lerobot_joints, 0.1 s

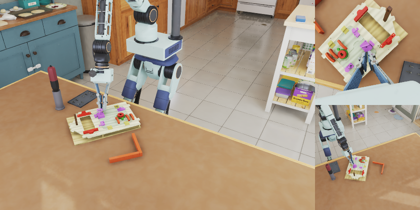R joints 3 40 13 113 -10 8 -11, 556 103 54, 30 15 -94, 46 -89 1, 6. Torso joints 344. Base. Camera 1338 923 773, -71 -46 -54, -54 84 0
{"j1.pos": 2.6, "j2.pos": 40.5, "j3.pos": 12.6, "j4.pos": 113.4, "j5.pos": -10.5, "j6.pos": 8.0, "j7.pos": -11.5, "grip.pos": 5, "t1.pos": 344.4, "forward.pos": 0.0, "left.pos": 0.0, "turn_left.pos": 0.0}

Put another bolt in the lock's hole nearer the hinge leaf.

{"j1.pos": 3.1, "j2.pos": 40.1, "j3.pos": 13.3, "j4.pos": 113.5, "j5.pos": -12.5, "j6.pos": 8.4, "j7.pos": -9.6, "grip.pos": 5, "t1.pos": 337.0, "forward.pos": 0.0, "left.pos": 0.1, "turn_left.pos": 0.0}
